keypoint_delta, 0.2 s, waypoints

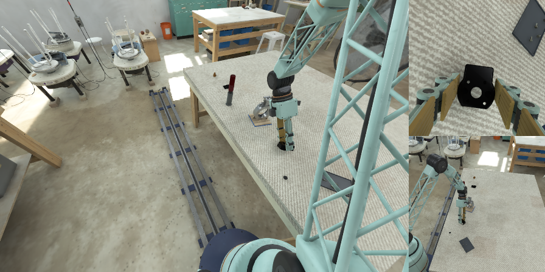R 439 616 465, 28 85 -46, -3 -47 -88, 61. Base. Head 12 50. Camera 675, 0 77 64, 100 0 0

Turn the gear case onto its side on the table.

R538504520439493450437482479 B500500500 E498501
